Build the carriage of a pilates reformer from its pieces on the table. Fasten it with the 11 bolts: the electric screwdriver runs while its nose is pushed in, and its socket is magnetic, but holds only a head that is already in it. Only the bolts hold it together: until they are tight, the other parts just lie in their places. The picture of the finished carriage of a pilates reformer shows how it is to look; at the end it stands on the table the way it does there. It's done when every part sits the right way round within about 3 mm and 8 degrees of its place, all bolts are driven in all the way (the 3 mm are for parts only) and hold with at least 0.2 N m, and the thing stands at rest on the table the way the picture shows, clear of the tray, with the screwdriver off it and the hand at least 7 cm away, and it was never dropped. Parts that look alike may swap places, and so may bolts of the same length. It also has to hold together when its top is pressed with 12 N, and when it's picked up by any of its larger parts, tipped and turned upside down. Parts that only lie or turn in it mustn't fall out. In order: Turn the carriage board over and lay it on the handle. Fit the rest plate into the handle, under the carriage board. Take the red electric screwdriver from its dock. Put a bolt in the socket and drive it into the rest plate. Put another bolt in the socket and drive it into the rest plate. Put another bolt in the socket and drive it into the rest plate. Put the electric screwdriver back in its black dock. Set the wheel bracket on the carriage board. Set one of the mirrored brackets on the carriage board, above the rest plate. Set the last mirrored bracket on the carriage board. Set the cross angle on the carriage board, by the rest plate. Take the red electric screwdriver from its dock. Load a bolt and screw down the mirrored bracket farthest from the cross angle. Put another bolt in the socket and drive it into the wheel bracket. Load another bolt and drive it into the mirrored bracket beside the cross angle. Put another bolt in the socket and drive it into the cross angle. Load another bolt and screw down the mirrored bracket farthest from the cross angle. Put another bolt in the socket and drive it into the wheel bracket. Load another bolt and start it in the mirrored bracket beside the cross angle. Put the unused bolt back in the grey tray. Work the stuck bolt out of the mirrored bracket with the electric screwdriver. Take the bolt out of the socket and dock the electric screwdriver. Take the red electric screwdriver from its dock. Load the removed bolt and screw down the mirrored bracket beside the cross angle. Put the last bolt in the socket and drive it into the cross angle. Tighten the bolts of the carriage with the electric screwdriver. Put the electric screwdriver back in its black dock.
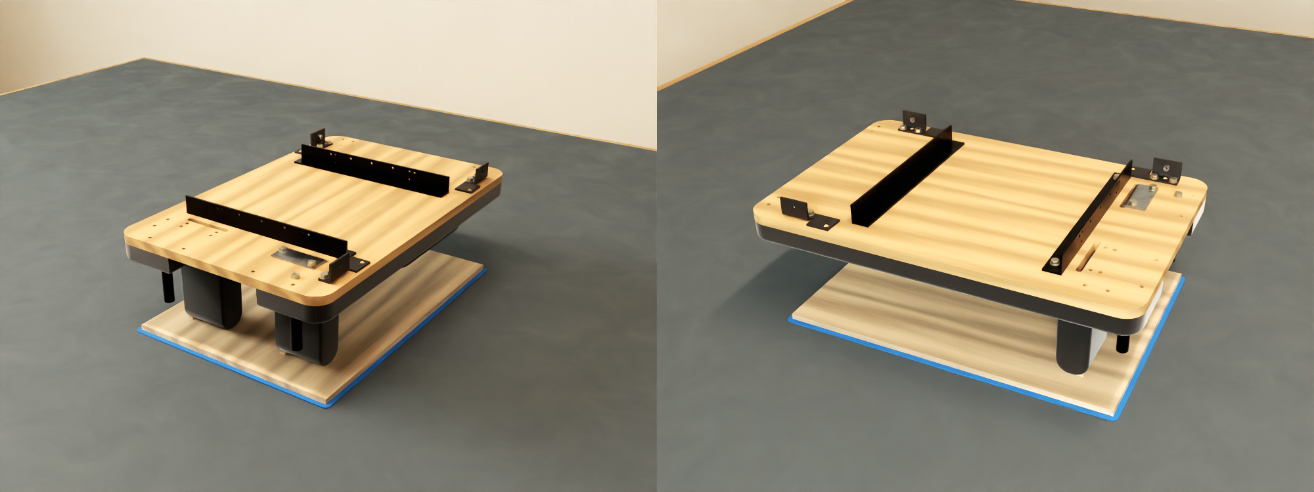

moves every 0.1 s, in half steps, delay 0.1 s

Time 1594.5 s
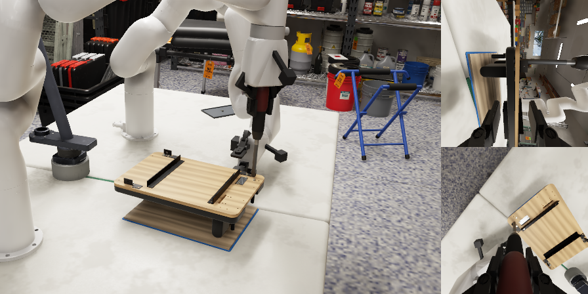C524 R525585500498600494411496454034e430520458 L516630518462505408498400496044e490535594

hold
hold
hold
hold
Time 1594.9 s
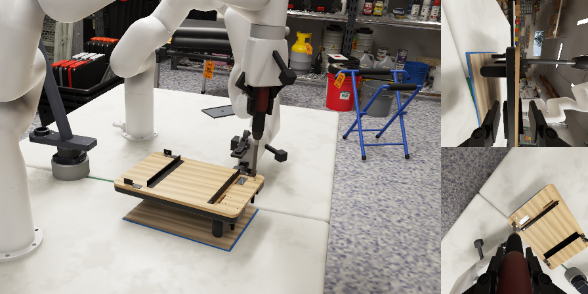C524 R525586500498600494411495454034e430520459 L516630518462505408498400496044e490535594

hold
hold
hold
hold
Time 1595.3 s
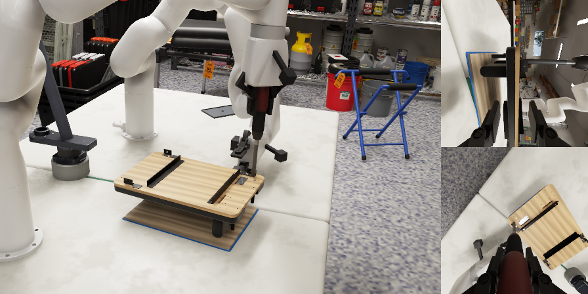C524 R525585500498600494411495454034e430520459 L516630518462505408498400496044e490535594

hold
hold
hold
hold
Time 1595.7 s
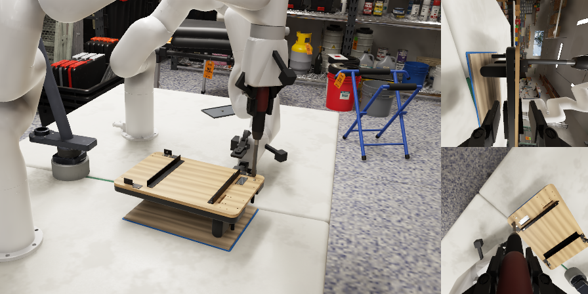C524 R525585499498600494411495454034e430520459 L516630518462505408498400496044e490535594

hold
R501502498
hold
hold
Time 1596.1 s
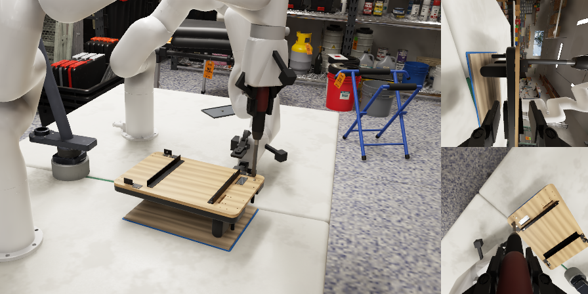C524 R525586500498600493411495454034e430520459 L516630518462505408498400496044e490535594

hold
hold
hold
hold
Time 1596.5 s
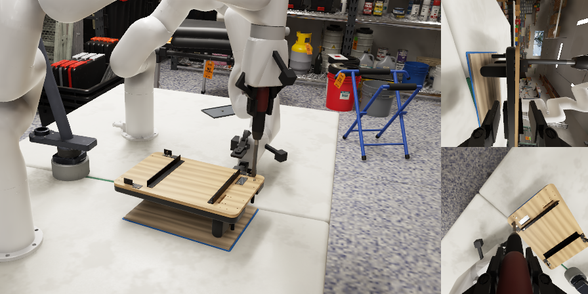C524 R525585500498600494411495454034e430520458 L516630518462505408498400496044e490535594

hold
hold
hold
hold
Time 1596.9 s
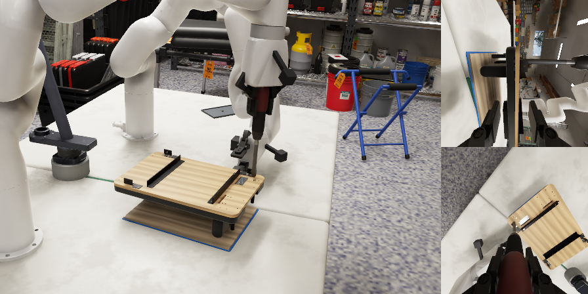C524 R525585500498600494411495454034e430520459 L516630518462505408498400496044e490535594

hold
hold
hold
hold
